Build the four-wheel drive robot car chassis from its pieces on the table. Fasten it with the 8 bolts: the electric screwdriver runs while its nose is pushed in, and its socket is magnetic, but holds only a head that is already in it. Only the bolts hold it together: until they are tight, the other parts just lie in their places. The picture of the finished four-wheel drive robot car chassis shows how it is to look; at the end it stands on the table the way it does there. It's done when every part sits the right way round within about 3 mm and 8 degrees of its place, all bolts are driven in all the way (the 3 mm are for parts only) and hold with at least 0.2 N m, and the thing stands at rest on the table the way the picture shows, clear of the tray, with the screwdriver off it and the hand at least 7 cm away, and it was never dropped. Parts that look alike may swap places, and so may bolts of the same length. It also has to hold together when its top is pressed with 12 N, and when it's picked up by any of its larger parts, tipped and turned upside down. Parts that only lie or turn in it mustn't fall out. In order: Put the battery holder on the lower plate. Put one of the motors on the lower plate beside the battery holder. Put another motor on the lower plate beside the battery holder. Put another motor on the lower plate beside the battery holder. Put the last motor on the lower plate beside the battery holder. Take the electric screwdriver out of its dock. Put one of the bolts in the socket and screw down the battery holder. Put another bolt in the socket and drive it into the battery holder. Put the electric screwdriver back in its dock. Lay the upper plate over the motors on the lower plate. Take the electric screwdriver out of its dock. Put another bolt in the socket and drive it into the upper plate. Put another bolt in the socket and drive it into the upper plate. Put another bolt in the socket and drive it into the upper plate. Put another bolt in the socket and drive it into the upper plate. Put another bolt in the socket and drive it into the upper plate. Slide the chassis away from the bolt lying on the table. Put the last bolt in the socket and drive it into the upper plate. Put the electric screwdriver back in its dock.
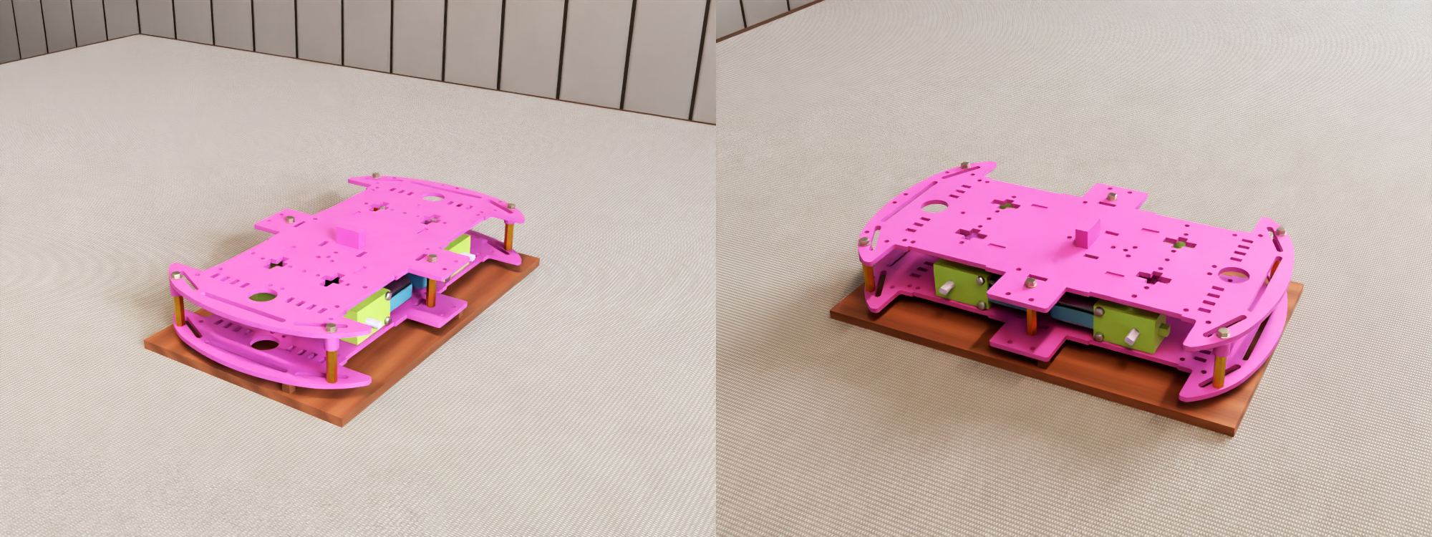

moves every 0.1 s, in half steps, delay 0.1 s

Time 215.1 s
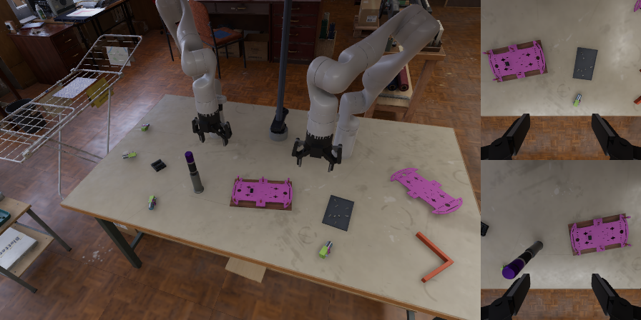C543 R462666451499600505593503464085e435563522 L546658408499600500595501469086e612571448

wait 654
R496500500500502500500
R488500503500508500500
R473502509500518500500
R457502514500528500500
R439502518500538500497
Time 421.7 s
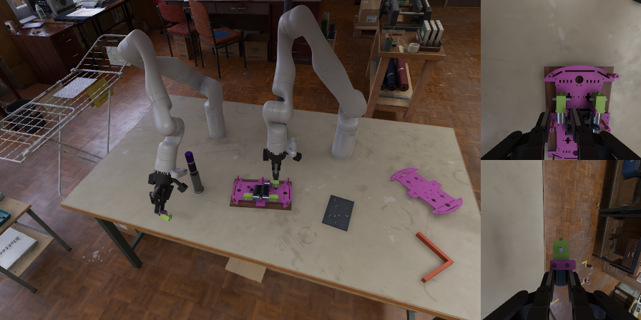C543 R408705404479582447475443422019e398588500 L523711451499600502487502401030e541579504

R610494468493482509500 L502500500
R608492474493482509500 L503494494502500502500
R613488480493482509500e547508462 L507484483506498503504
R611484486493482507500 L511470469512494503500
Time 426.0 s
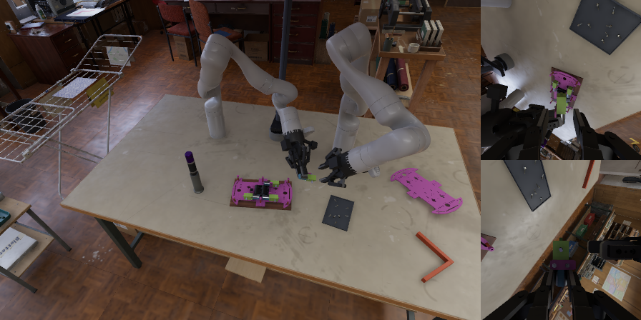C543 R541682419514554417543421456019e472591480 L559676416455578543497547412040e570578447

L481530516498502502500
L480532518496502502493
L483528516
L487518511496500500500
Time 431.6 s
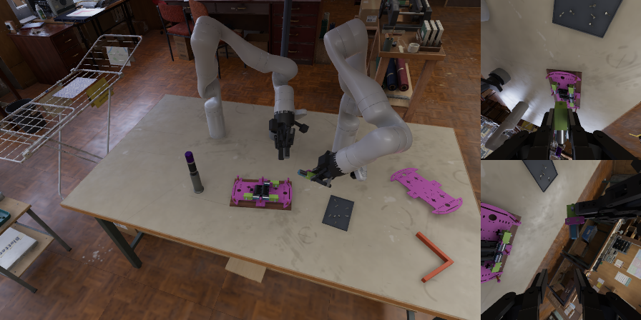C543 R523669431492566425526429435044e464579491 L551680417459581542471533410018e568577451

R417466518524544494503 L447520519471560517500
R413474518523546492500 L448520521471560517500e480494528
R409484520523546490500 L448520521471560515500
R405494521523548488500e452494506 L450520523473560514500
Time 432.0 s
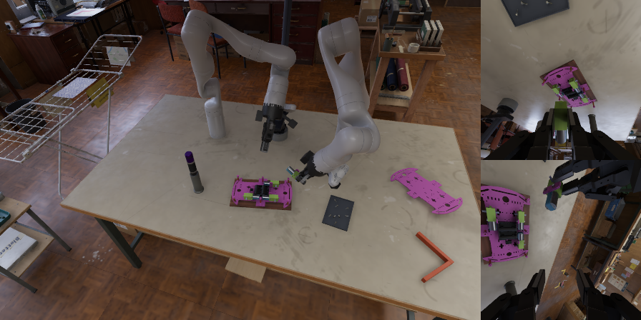C543 R505663435475578442500440420047e456575495 L540685420469585542431510428018e565576455

R403498521523550486505 L452520522475560514500
R402502523522552482500 L454520524475562514500
R400502525520552480500 L454520526475562512500
R396502526520554478500e428494523 L454518526475562512500
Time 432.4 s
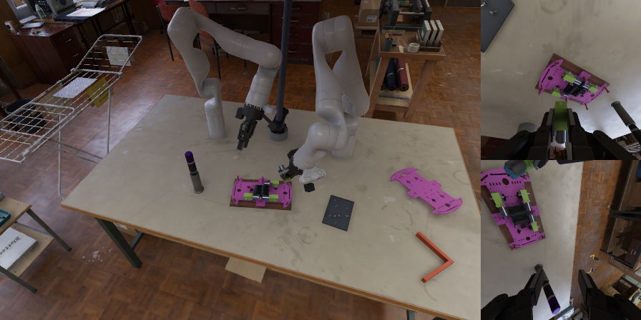C543 R485663440469588465464455418052e445573498 L529690424478590538406492466018e561575460

R394500526518556474503 L454520526477562512500
R390504524516558472500 L456520528479562512500
R390506524513558471500e418494548 L458520528479562512500
R388510524509558471500 L459518530479564512500
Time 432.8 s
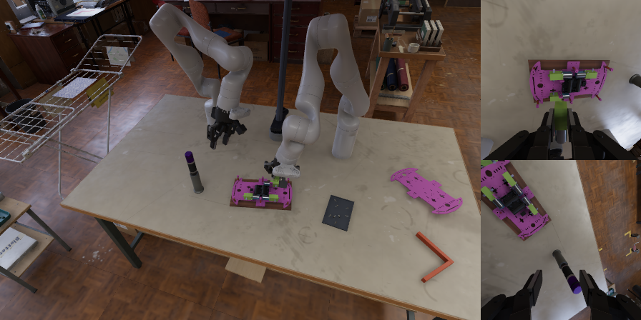C543 R463664446476596487428474435055e430571506 L519694429486594531403481513018e559575465

R390510524507556469500 L457518530479564510500
R398508523503554470500e430498567 L457518532479564510500e485498530
R407506520502550474500 L459518534481564510500
R431520516500538480500 L461518536481564510500
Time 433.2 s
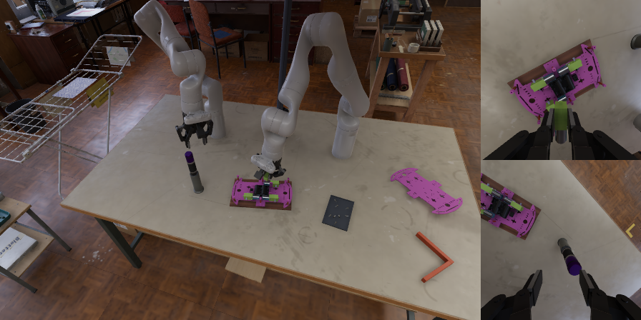C543 R441666452495600497405494469055e414570519 L508697435492597522422480559018e556574470

R451538513499524486500 L461518534481564508500
R475542508499512492500 L461516536481564508500
R490532503 L461516536482564506500
R500516500 L459518540482564506500
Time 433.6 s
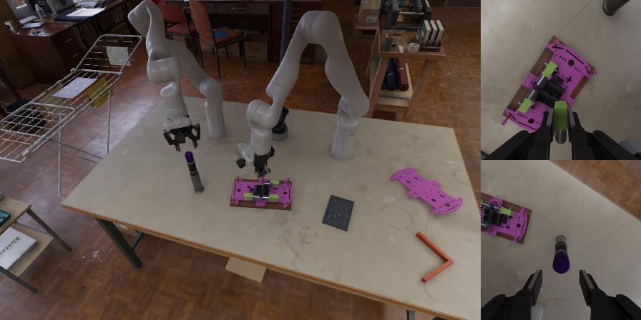C543 R432673454503600497401503484055e407571526 L499701443494599512459487590018e554574475

L459520538480564506500
L465530537482558506500
L473542531486548503500e474512518
R500500500 L484552520492530503500
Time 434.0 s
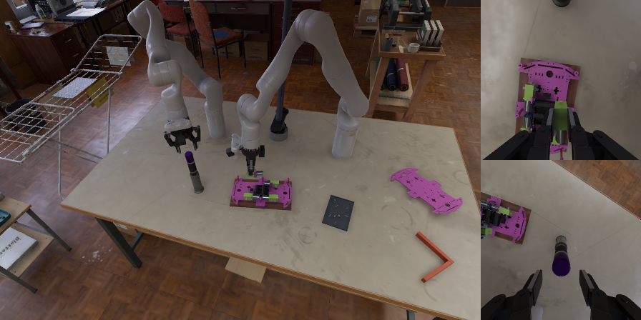C543 R432674454503600497401503484055e406571525 L490706452494600502503498600018e551575479

L493550507496512502500
L500544500
L500532500500500500500
L500516500
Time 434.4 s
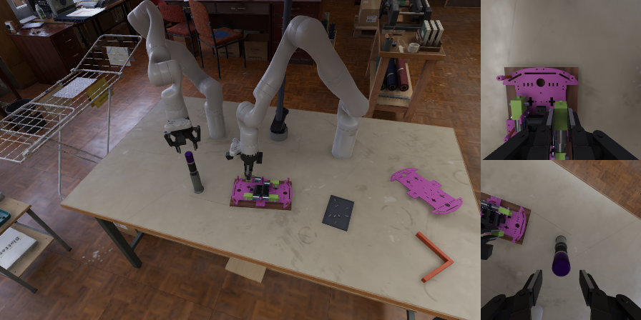C543 R432674454503600496401502484055e406571525 L489716454493600500512501599018e545579479

hold
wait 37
L500500500
L500502500
L500504500500500502500
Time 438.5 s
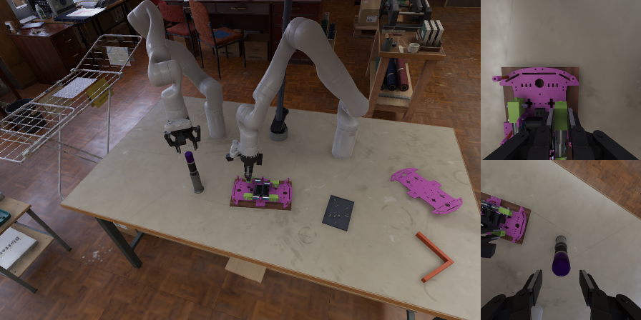C543 R432674454503600497401502484055e406571525 L489717454493600500512501599018e543580479

L500510500500500504500
L502512500500500504500
L502512500
L502510500
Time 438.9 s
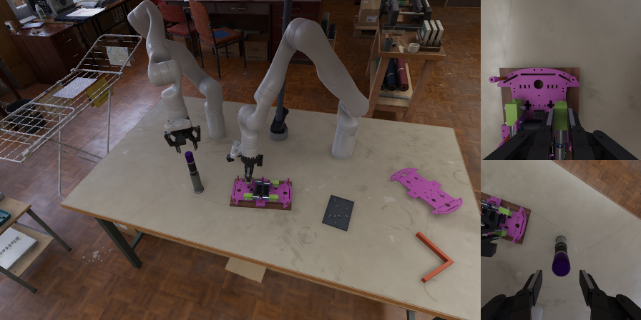C543 R432674454503600496401502484055e406571525 L489719454492600500513501599018e543580478

L500508500
L500506500
hold
hold
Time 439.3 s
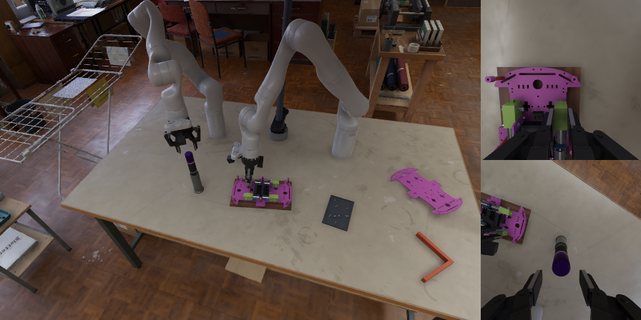C543 R432674454503600496401502484055e406571525 L489721454491600500512501599018e543581477

L502504498
hold
L502504496
L500504496
L500504496
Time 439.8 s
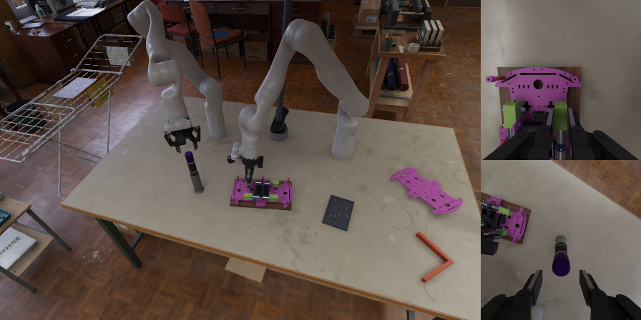C543 R432674454503600496401502484055e406571525 L489721454491600500512501599018e543581477

hold
L502502498
hold
L502502500498500498500
hold
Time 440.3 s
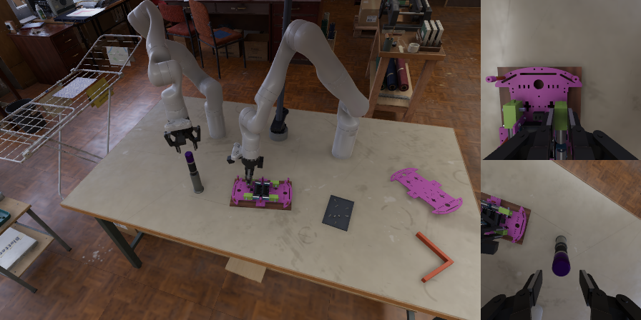C543 R432674454503600497401502484055e406571525 L489721453491600500512501599018e543581476

L502502500500500496500
hold
L502500500500500496500
hold
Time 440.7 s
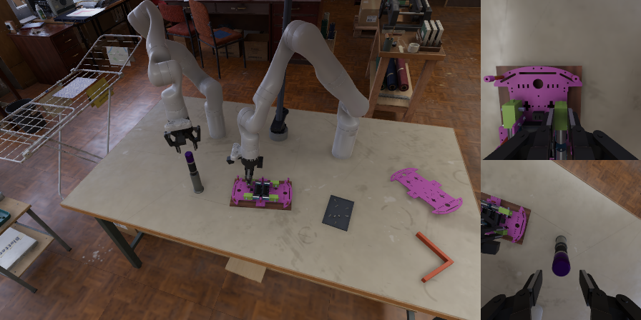C543 R432674454503600497401502484055e406571525 L489721453493600500513501599018e542582477

L502500500499500494500
L500500500499500494500
L498502500497500494500
L498502500497500494500
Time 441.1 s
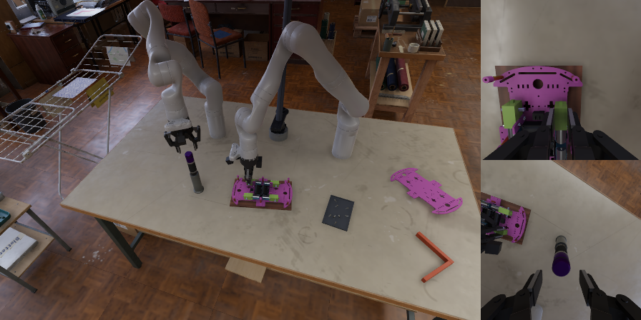C543 R432674454503600497401502484055e406571525 L489721453497600499513501599018e540583478

L496504500499500494500
L496502500500500496500
L496502500500500498500
L498502500500500498500
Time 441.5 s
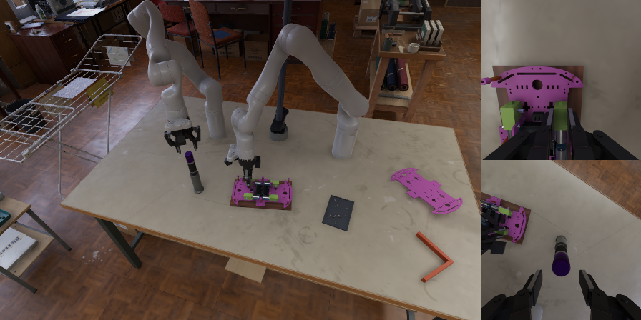C543 R432674454503600497401502484055e406571525 L488722454500600499513501599018e538584480

hold
hold
hold
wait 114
R500506500500500500497 L500500500500500500514
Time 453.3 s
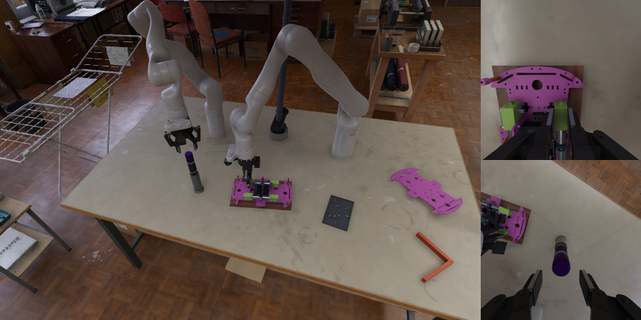C543 R432674454503600496401502484055e406571525 L488722454501600499512501599018e537585480

R500518498e489508491 L500500500500500500510
R500532498500500500493
R500542498
R500544496498500500497 L500492500
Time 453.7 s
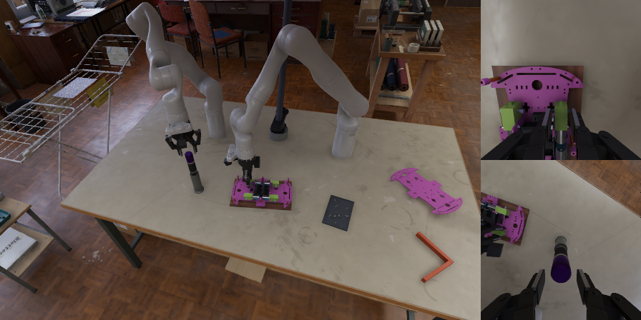C543 R432679454503600497401502484048e405572524 L488722454502600498513501599028e537585480

R500536498 L500480500
R502522498 L500460500
L502444500
L507442491500492500500
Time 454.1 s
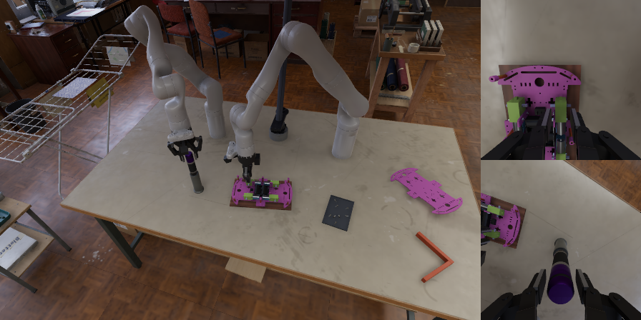C543 R432685453503600496401502484045e403574521 L488717454501600499512501599028e539583481

L522458478500474498500
R500500500500500500470 L539478460500456498503e514488503
L550494449500444498500
L555502447500438498497
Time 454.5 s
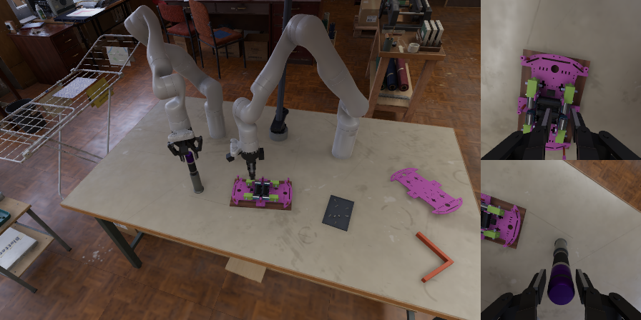C543 R432685453503600496401502484045e403574521 L494709447502600498490502599032e545578482

L557498447500434498500
R500494500 L560492448500432498493
R500486500 L560490450500432498500
R500472500 L560490454500434496500
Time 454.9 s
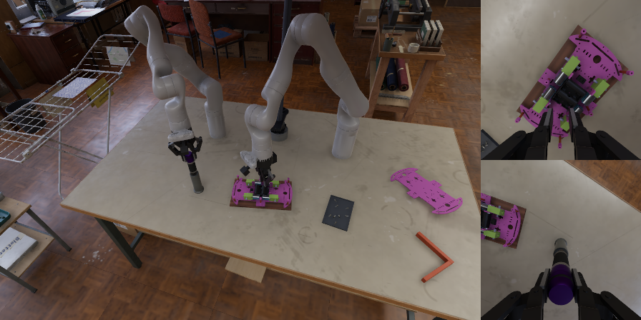C543 R432685453503600496401502484031e403574521 L507708435504600500445502583024e547577480

R500458498 L560486458500434498500e508494501
R498444500 L565488460498434498496
R498432500e510488521 L563492464498434498500
R500424500 L561496466498434496500
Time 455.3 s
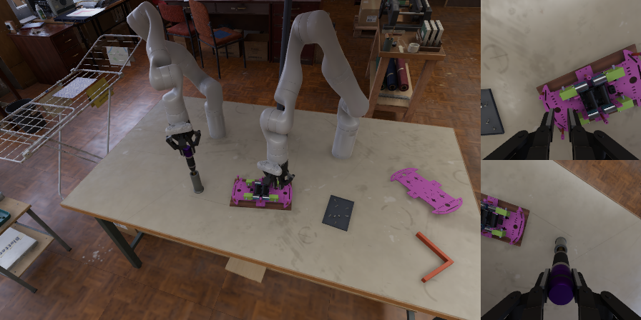C543 R432675453503600496401502484031e405572524 L521706426504600501412503547020e550576479

R500420500 L563500468498434498500
R500422498 L564500472498434498496
R500432500 L564500472498434498500
R502446500 L562500474500434498500
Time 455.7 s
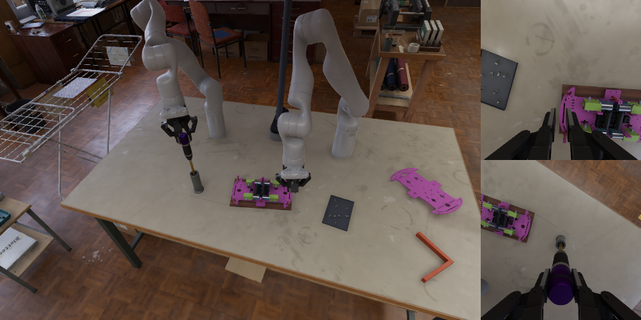C543 R432659453503600496401502484031e409569528 L536705420505600502400505500016e551575478

R502462500e502498502 L564500476498434498500
R500478498 L564500480498436498497
R498492500 L563500482498434498500
L565502484498434498500
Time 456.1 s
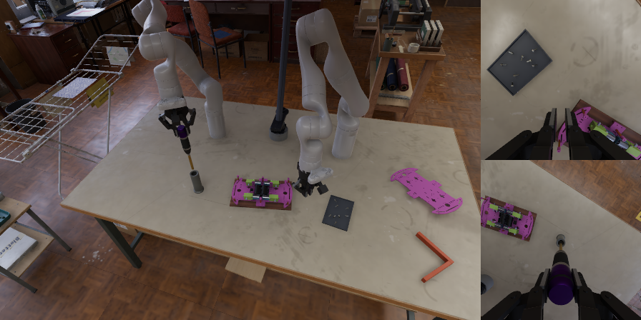C543 R432652453503600496401502484031e410568529 L550705416504600503412505454013e552575476

L561504490498434500500e493506491
R500498500 L561506490498434500500
L560510493498434498500
L560516495498434498500
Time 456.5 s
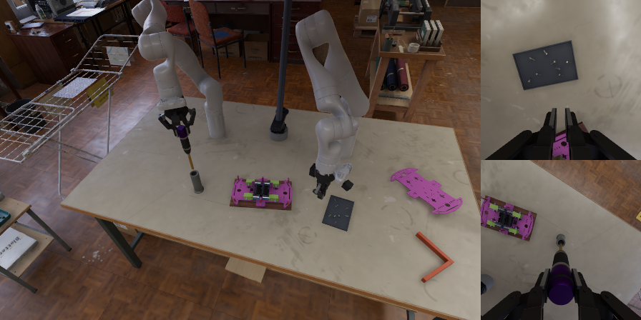C543 R432653453503600496401502484031e410568529 L564706415502600504444504417013e551576474

L558518497498434500500
L558520499498434500500
L558520501498434500500
L556522503498434500500
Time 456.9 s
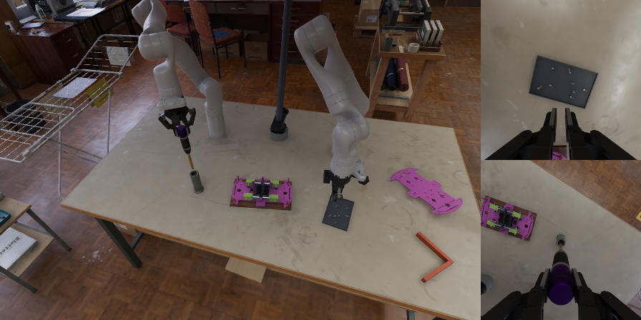C543 R432653453503600496401502484031e410568529 L576710416501600503490503401013e550578469

L555524505498436500500e489520469
L547530506498444500500
L536540503498456500500
L524544502498472500500
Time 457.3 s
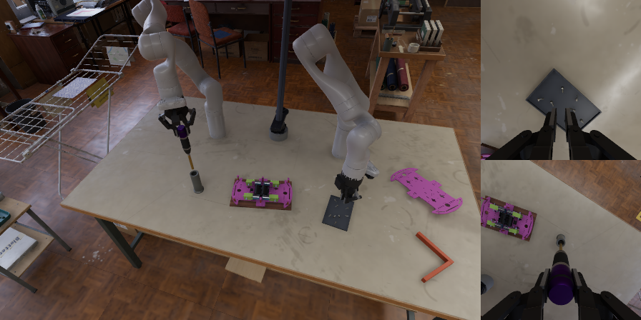C543 R432653453503600496401502484031e410568529 L586716418500600502533502406013e548582462

L510538503500486500500
L502524502
hold
hold
